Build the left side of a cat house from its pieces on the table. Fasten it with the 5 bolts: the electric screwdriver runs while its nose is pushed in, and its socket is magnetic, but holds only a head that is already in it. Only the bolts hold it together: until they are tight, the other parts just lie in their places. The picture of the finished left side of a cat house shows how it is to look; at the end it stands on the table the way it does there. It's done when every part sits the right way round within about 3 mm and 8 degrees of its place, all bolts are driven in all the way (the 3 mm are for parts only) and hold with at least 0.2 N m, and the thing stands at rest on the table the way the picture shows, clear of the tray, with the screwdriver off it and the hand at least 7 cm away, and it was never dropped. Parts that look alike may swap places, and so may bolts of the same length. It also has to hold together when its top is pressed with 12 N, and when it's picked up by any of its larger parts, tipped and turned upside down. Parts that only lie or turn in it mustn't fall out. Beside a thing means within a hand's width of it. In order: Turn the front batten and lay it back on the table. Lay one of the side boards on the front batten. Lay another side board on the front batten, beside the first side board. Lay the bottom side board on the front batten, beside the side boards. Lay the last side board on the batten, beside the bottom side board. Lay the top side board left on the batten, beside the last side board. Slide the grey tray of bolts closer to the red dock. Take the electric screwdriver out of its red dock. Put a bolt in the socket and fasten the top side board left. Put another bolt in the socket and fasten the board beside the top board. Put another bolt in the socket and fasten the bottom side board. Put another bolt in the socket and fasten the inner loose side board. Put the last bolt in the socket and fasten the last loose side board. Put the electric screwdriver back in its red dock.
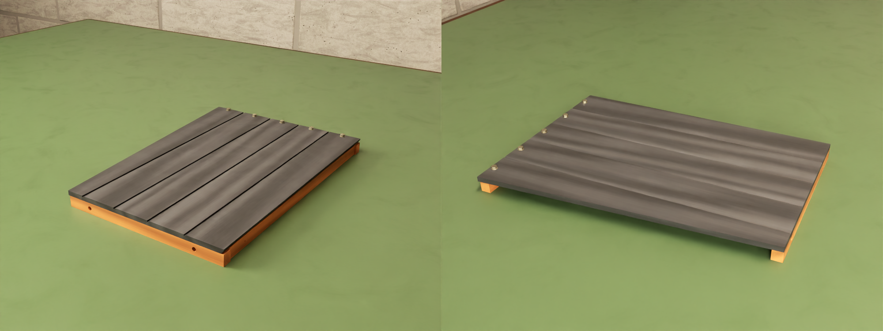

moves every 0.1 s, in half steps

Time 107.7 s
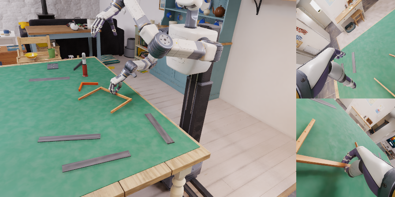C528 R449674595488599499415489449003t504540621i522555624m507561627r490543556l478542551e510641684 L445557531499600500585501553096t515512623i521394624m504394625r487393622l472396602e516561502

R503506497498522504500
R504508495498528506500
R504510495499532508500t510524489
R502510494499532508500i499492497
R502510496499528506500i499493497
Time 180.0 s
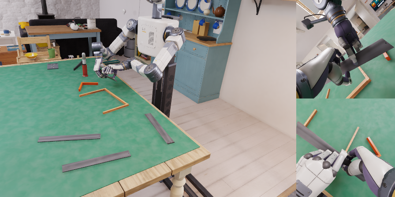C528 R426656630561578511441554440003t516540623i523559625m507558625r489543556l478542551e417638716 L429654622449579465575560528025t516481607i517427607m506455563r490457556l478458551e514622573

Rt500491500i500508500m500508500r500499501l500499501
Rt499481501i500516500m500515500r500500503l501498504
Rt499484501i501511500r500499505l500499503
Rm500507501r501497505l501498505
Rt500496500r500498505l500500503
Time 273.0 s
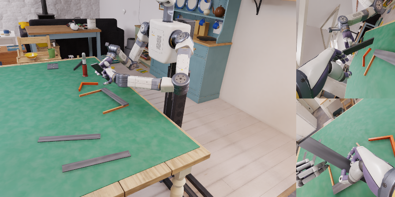C528 R430639595528552419408540493025t517520607i517574607m506545563r490543556l478542551e467651700 L437639570432564535513558420036t515478625i524428625m507428625r490460566l479461559e549615517

R502506486521474518500 L505528437498490469500
R503514484521472518500 L504528439498488469500e499462482
R503520484521472518500 L503526438498486469500
R503524484521474518500 L503526436498484469500
R503526484521474518500 L503528438498484469500
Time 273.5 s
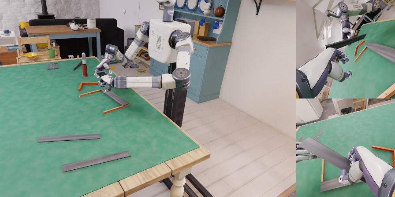C528 R431643592536570438407528478025t517520607i517574607m506545563r490543556l478542551e457646697 L438646554448581528537550422036t515478625i524428625m507428625r490460566l479461559e549607513

R503526482521474518500 L503528438500482470500
R504528484521474518500 L502528440499480471500
R505530483523472518500i500494499 L504530439499480471500e491470492
R505534483523472518500 L505528441499478471500
R505540483521474518500 L504528439499478471500
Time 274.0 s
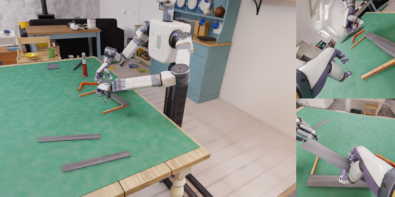C528 R433653588535587465411519458024t517520607i516574608m506545563r490543556l478542551e450642692 L440654536469593520564536432036t515478625i524428625m507428625r490460566l479461559e547600511

R505548483519474517500 L504528441498476473500
R505552483519474517500 L502528444498476473500
R505558483521474518500 L500526448499476476500
R506562485521474518500 L502522455500480480500
R506560485519476517500 L502518464500484485500
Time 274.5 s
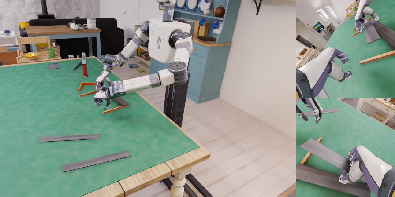C528 R434668585527596488420515442024t517520607i516574608m506545563r490543556l478542551e447640687 L441661523485598516581521446036t515478625i524428625m507428625r490460566l479461559e543597511

R506550485517478516500 L502512475498488488500
R505540489514482513500 L500508485
R503530493509488508500e492496488 L499502491
R502518494505494504500
R501508498
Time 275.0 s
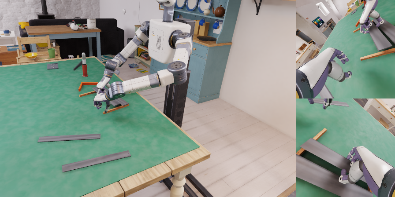C528 R434676583520598499426515434024t517520607i516574608m506545563r490543556l478542551e446639682 L441662520488598515584518449036t515478625i524428625m507428625r490460566l479461559e542597511

hold
R500500500
hold
hold
hold
Ri501493498
hold
hold
hold
hold
hold
Rt500507498
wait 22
Rt499506498
hold
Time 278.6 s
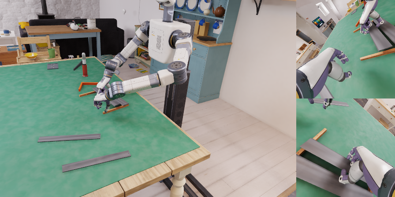C528 R434676583520598499426515434024t517520607i516574608m506545563r490543556l478542551e446639682 L441662520488598514584518449036t515478625i524428625m507428625r490460566l479461559e542597511

hold
hold
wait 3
Rt501507499
hold
hold
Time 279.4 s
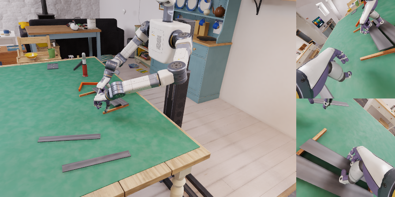C528 R434676583520598499426515434024t516520607i516574608m506545563r490543556l478542551e446639682 L441662520488598514584518449036t515478625i524428625m507428625r490460566l479461559e542597511

hold
Rt500507498
hold
hold
hold
hold
hold
Rt501507498
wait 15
R502500501
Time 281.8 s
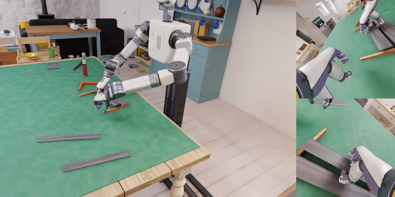C528 R434676583520598499426515434024t516520607i516574608m506545563r490543556l478542551e446639682 L441662520488598514584518449036t515478625i524428625m507428625r490460566l479461559e542597511

R509502499498498499500
R515504500
R517508505
R516510509
R513512510
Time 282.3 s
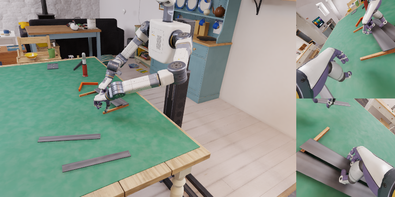C528 R438678584520598499427514434024t516520607i516574608m506545563r490543556l478542551e448641684 L441662520488598514584518449036t515478625i524428625m507428625r490460566l479461559e542597511

R509510508
R506508507
R503506503
R502506501
R500506500
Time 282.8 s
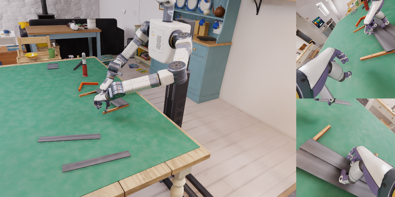C528 R439680585520598499427514434024t516520607i516574608m506545563r490543556l478542551e449642685 L441662520488598514584518449036t515478625i524428625m507428625r490460566l479461559e542597511

R500504500
R499504502
hold
R499504502
hold
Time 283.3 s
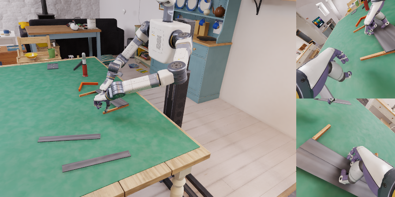C528 R439681585520598499427514434024t517520607i516573607m506545563r490543556l478542551e449642685 L441662520488598514584518449036t515478625i524428625m507428625r490460566l479461559e542597511

hold
R502502501
hold
hold
hold
Rt500507498
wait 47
Rt500505498i501496499
Rt500501500i500499500
Rt500498500i500501500
R500502500t499497500i500503500
hold
hold
Rt499495502i499503502
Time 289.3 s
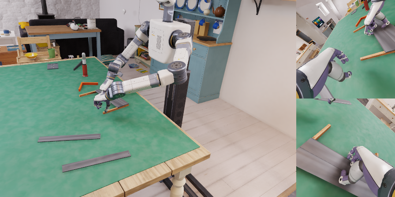C528 R439681585520598499427515434028t516518607i517577607m506545563r490543556l478542551e449642685 L441662520488598514584518449036t515478625i524428625m507428625r490460566l479461559e542597511

Rt499494502
Rt498494502i499502501
Rt499494502
R502502501t498492504i500503504m500499504r500498502l500499502
R502496501t498493505m500500506r500498506l501497503
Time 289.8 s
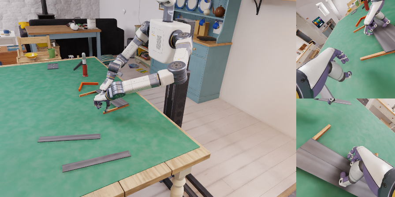C528 R439680585520598499427515434036t515512610i515581611m506544565r490541557l478541552e449642685 L441662520488598514584518449036t515478625i524428625m507428625r490460566l479461559e542597511

R502494501m500500506r500500505l500498505
Rt498496503m500500506r500499503l500499503
Rt500497502m500499505r500500502l500500502
Rt499499502m500499504r500500502l501500502
R499502502t500500501r500500502
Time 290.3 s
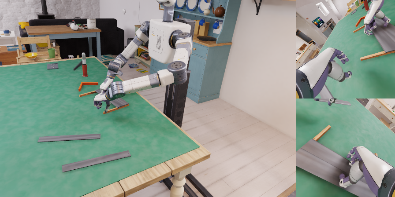C528 R439679585521598499427515434039t513508614i516582613m506543573r491541563l478539557e449641685 L441662520488598514584518449036t515478625i524428625m507428625r490460566l478461559e542597511

Rt501501500m500500501r500500502l500500502
Rr500500502l500500502
Rt501501499r500500502l500500502
Rt501502499
hold
Rt501502500
hold
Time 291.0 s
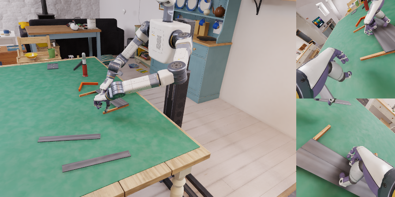C528 R439679585520598499427515434036t515512612i516582613m506543574r490541565l479539559e449641685 L441662520488598514584518449036t515478625i524428625m507428625r490460566l479461559e542597511

hold
Rt500501500
hold
Rt500502499
hold
hold
hold
Rt499500500
hold
hold
hold
hold
Rt500499500
Rt500499501
hold
hold
hold
hold
hold
Rt500499500
hold
hold
hold
hold
hold
hold
hold
hold
hold
hold
hold
Rt499499500
hold
hold
hold
hold
hold
hold
hold
Rt499500500
hold
hold
hold
hold
hold
Rt500501500
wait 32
Rt500500501
hold
hold
hold
hold
Rt500499500
hold
hold
hold
Rt499500500
hold
hold
hold
hold
hold
hold
hold
hold
hold
Rt499499500
hold
hold
Rt500499500
hold
hold
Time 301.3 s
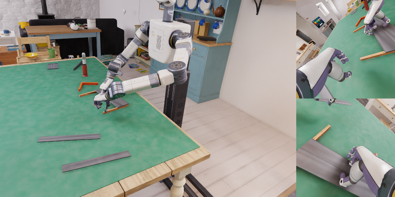C528 R439679585520598499427515434036t514512612i516582613m506543574r490541565l479539559e449641685 L441662520488598514584518449036t515478625i524428625m507428625r490460566l479461559e542597511

hold
Rt500501500
hold
hold
hold
hold
hold
hold
hold
Rt501500500
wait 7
R500494500
R500488500
R500474500
R499464502500502500500t500502498i500497496
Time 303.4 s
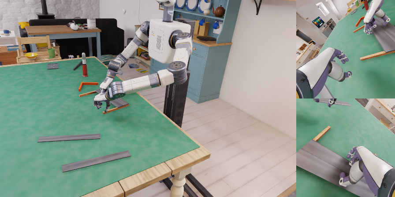C528 R439677585520598499427514434036t515512612i516582613m506543574r490541565l479539559e448641685 L441662520488598514584518449036t515478625i524428625m507428625r490460566l479461559e542597511

R498458510500508500500t501505495i500495495
R496458520502514501500
R494462530504522502500t501504497i500497498
R491466537504530502500t500501500i500500499
R490472544504536502500t501504499i501496499m500500498r500500499l500500499
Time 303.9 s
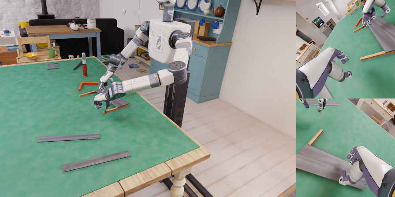C528 R438667591519598497417514446028t516517607i516576608m506543574r490541565l479539559e447640686 L441662520488598515584518449036t515478625i524428625m507428625r490460566l479461559e542597511

R490476548506538502500t500501499i500499500m500500501r500499501l501500500
R490476550506538502500m500500501e501500513
R490476550506538502500t500499500l500500501
R487478551506540502500i500501500
R486480548506540502500
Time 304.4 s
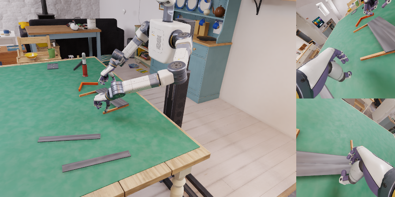C528 R435661603516599494404514477026t516518606i516575608m506543575r490540566l479539560e448641690 L441662520488598515584518449036t515478625i524428625m507428625r490460566l479461559e542597511

R480482546506538502500
R474484541506538502500e496496500
R468490534506538502500e462468508
R463494530506536502500e423428517
R457496529506536502500e411408521
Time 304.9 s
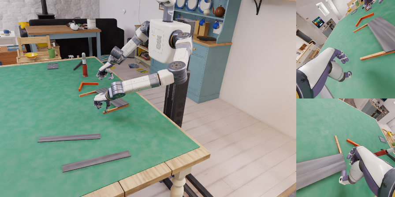C528 R428657613511599494401512510026t516518607i516576608m506543575r490540566l479539560e442635692 L441662520488598514584518449036t515478625i524428625m507428625r490460566l479461559e542597511

R454496531506538501500e422408515
R455496529506538501500e440420507
R455494529506538502500e453426504
R453494528504538502500e462434503
R453494528504540502500e467440501
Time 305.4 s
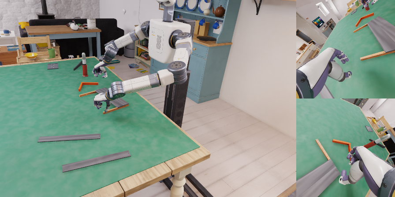C528 R417657620508600495408509539026t516518607i516576608m506543575r490540566l479539560e427615695 L441662520488598514584518449036t515478625i524428625m507428625r490460566l479461559e542597511

R455496529506538502500e472446499
R456496527506538502500e477452497
R452496525504538502500e483460495
R449498524504538502500e486466492
R444504520506538502500e487466486
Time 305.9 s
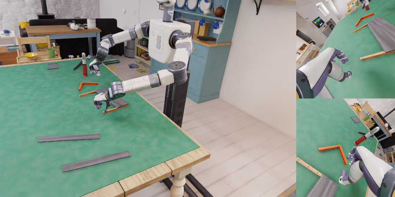C528 R404656627504600496429506570026t516518607i516576608m506543575r490540566l479539560e421604694 L441662520488598514584518449036t515478625i524428625m507428625r490460566l479461559e542597511

R436508516506538502500e485462478
R430512511506538502500e487460470
R423514508506538502500e488462462
R421514507506538502500
R418514509503538503500
